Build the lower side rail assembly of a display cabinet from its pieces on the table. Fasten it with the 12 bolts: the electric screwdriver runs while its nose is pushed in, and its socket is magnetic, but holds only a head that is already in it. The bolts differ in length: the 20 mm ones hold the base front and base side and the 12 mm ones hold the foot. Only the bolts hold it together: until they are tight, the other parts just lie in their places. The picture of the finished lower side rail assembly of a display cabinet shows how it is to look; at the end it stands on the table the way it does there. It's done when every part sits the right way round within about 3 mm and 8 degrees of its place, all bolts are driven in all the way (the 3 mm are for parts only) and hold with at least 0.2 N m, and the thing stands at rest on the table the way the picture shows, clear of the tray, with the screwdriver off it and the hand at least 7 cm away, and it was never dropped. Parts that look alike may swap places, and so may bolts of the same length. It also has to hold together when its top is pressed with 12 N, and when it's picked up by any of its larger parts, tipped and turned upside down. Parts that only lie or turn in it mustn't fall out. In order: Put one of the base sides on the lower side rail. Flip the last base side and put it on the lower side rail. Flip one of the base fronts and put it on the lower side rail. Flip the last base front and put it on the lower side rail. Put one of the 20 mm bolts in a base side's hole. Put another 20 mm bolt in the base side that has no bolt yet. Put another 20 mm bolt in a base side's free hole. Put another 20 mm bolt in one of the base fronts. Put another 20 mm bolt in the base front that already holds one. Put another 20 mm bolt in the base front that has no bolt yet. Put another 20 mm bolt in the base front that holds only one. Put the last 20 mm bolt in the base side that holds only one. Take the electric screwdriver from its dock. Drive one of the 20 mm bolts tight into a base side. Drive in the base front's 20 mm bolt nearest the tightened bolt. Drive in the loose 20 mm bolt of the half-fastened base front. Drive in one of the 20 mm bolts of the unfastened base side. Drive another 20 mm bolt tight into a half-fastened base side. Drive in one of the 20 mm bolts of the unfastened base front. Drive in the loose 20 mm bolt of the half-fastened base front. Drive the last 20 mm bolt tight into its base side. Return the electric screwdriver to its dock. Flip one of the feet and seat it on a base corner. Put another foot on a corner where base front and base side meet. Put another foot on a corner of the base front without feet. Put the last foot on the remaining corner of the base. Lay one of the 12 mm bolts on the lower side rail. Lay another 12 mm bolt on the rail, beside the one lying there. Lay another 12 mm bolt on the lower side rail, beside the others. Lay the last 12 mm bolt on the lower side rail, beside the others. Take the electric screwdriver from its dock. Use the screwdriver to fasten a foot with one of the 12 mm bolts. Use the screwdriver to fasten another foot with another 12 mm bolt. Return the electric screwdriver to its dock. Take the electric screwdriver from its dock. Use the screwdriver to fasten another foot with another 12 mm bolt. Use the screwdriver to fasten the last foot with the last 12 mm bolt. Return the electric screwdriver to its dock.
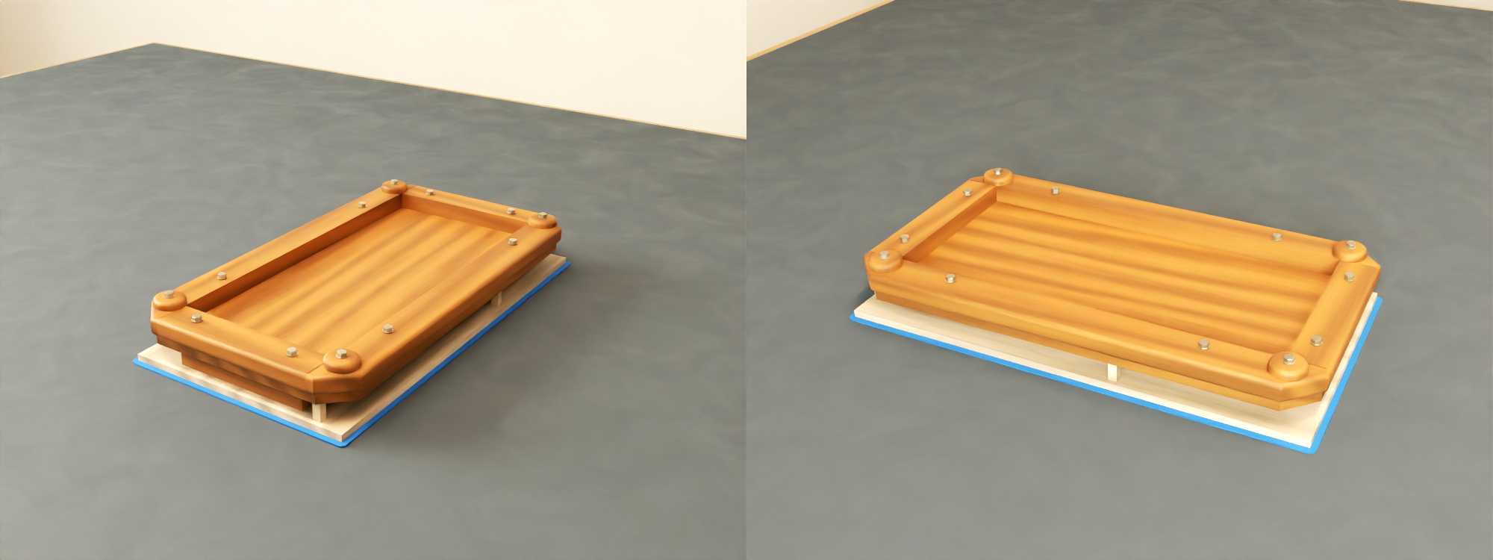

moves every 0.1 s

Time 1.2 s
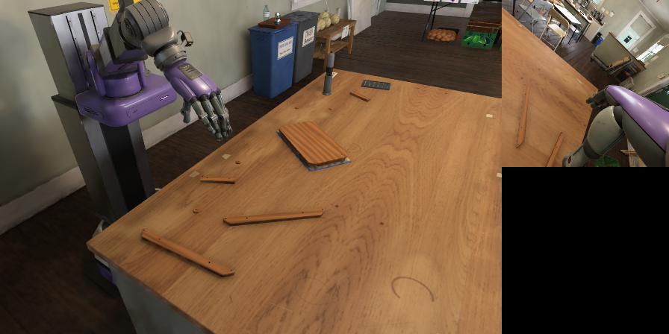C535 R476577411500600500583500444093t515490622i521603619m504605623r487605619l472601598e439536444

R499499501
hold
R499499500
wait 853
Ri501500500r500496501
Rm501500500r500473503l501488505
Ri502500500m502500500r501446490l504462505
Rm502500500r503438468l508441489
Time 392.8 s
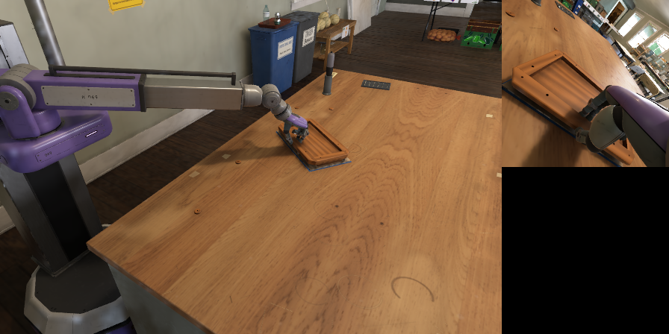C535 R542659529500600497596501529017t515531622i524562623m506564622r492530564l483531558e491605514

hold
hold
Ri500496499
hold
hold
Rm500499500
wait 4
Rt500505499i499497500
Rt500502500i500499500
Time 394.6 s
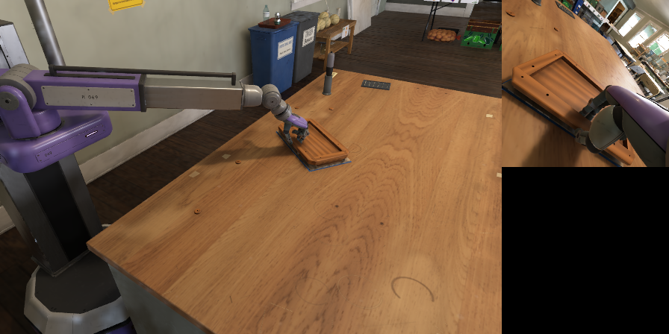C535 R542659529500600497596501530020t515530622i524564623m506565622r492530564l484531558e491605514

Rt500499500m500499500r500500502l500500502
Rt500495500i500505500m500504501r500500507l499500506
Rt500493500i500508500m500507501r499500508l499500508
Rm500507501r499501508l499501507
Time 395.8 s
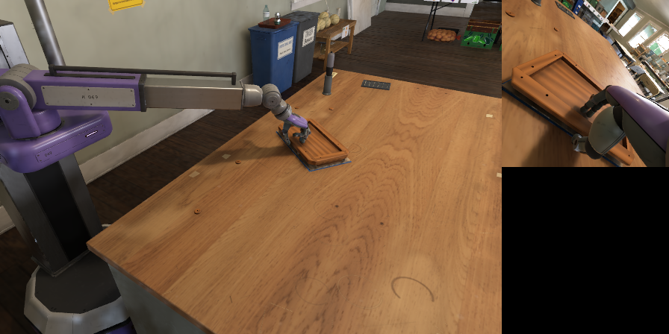C535 R542659529500600497596501530042t515519622i524576623m506576623r491531578l482532570e492605514

R499494499
R499490500
R499487500
R499487500
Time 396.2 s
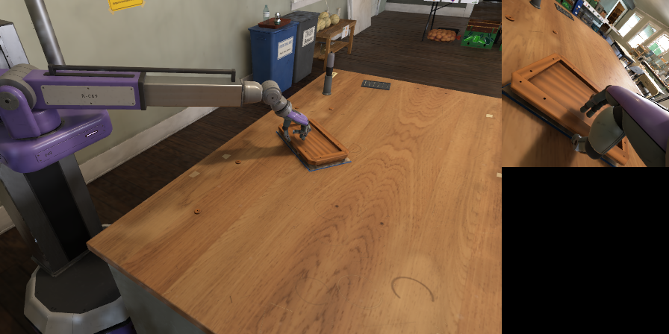C535 R542655529500600497596501530042t515519622i524576623m506576623r491531578l482532570e491602514

R499488499
R499492499
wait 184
Ri500501500m500499500
Rt500493501i498508500m499491497
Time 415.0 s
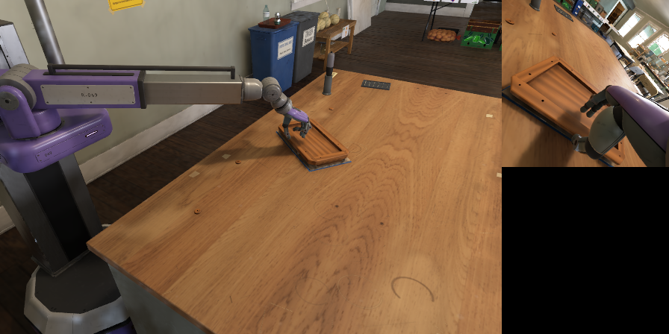C535 R542653529500600497596501530042t515519622i524576623m506576623r491531578l482532570e491600514

Rt500483502i495518499m499478489
Rt500477501i495523497m500466473
Rt501478499i495519496m501473472
Ri496510496m501484481
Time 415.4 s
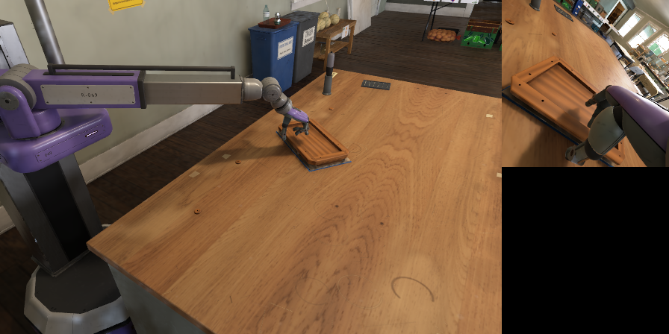C535 R542653529500600497596501530057t514500624i519597621m505547605r491531578l482532570e491600514

Ri497504498m501494491
Rm500497493
hold
hold
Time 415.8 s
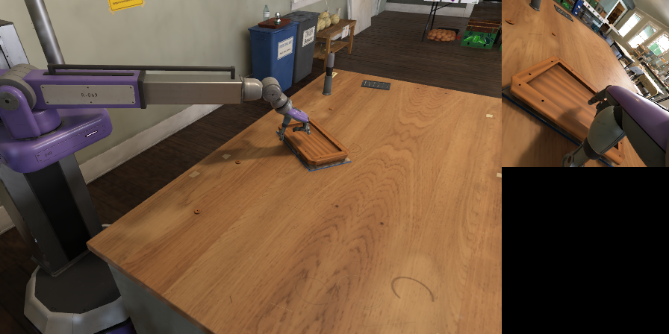C535 R542653529500600497596501530065t515490622i516603618m506537589r491531578l482532570e491600514

hold
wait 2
R499494500t500503500i500487500
R499484499t500507500i500480493
R499474494501504499500t499510500i500480488
